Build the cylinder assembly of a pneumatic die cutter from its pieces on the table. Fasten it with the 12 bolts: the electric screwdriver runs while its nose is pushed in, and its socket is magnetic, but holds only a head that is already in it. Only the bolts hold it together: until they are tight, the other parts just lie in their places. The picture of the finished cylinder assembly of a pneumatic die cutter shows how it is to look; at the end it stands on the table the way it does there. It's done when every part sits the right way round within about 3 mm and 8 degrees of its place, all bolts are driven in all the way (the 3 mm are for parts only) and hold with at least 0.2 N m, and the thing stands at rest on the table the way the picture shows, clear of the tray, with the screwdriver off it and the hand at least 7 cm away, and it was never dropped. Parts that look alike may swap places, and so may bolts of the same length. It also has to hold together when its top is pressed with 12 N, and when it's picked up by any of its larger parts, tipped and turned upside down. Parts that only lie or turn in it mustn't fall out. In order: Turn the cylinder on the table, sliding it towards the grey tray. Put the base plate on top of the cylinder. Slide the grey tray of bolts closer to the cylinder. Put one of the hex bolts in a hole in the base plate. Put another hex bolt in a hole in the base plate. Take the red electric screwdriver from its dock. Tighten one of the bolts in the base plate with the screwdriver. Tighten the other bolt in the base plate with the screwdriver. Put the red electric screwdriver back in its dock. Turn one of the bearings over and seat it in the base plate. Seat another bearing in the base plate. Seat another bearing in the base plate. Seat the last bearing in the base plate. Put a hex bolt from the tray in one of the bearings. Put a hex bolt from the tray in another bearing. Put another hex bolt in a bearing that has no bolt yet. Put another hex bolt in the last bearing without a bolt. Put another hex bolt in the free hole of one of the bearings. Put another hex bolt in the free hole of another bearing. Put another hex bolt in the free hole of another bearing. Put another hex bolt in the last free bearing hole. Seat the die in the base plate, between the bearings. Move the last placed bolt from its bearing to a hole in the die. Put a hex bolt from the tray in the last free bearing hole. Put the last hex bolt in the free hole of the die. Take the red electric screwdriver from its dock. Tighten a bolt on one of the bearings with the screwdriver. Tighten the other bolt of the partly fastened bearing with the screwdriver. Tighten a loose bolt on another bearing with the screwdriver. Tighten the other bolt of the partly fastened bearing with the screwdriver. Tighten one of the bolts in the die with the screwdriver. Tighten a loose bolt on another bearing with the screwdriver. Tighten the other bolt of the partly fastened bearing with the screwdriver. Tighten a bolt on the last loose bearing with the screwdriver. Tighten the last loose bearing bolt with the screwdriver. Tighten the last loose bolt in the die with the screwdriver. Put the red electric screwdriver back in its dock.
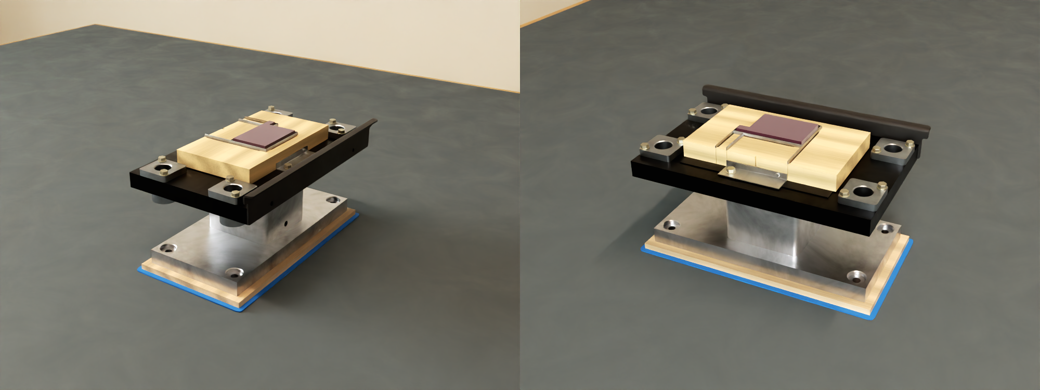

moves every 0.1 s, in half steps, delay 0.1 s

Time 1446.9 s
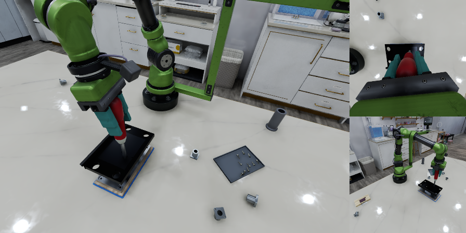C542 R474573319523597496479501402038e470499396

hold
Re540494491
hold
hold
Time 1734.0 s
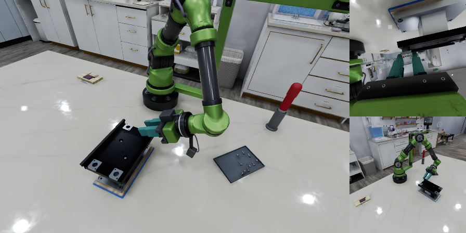C542 R482598342417546531463497407025e511512371

hold
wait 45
R500500502498502500500
hold
hold
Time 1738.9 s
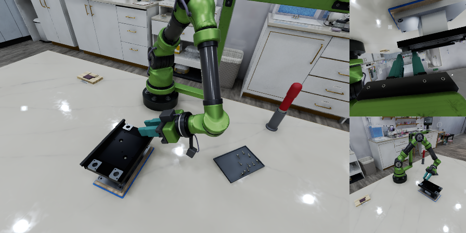C542 R482598342417547532463496407025e514512372

R500502500
R500504500
R500506500
R498510502
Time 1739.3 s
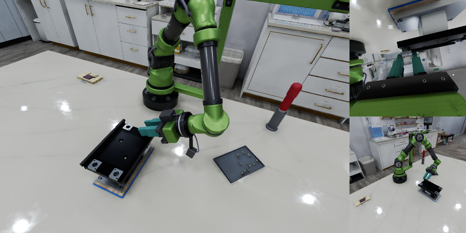C542 R482598342417546532462496408025e514512372

R498514502
R500500500
hold
R500500502
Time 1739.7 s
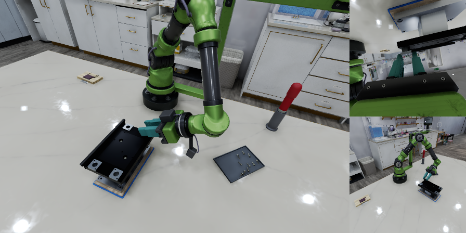C542 R482598342417547532462496407025e514512372

hold
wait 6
R498500500
R498502500
hold
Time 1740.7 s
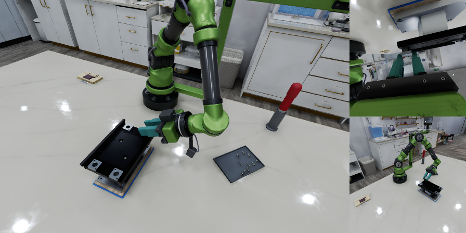C542 R482598342418547532462496407025e514512372

R500502500
R502502500
R502502502
R501502504
R499502504
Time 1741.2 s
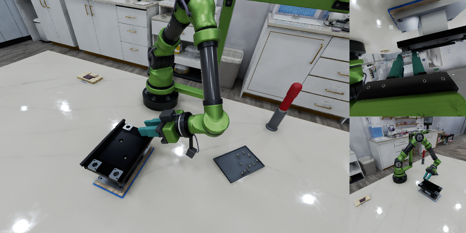C542 R482598342417546532462496408025e514512372

hold
R498504502
R496502501
R496502499
R498502500
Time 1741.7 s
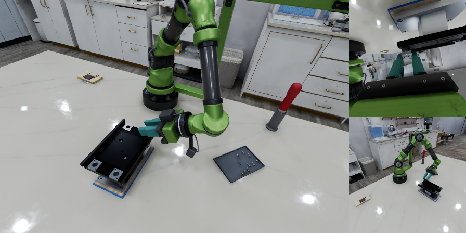C542 R482598342417547532462496407025e514512372

hold
R500502500
hold
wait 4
Re519504505
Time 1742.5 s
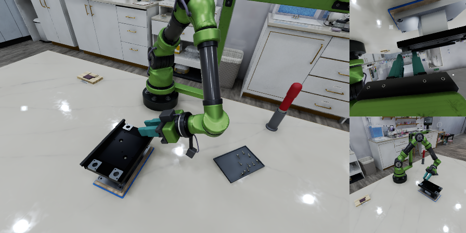C542 R482598342417547532462496408025e514512372

hold
hold
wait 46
R500502500498500500500
R500502500496500501500e494498499
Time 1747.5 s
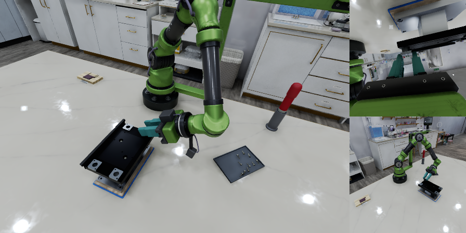C542 R482598342417546532462496408025e516512373

hold
R500502500
hold
R500504500e491500494
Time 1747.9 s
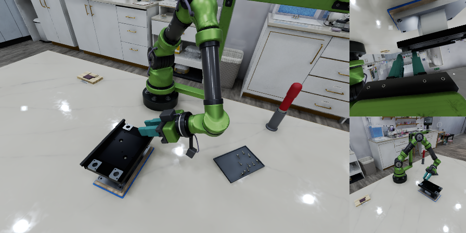C542 R482598342417546531462494408025e516512373

R500508500
R500512500
R498514500
R500500500
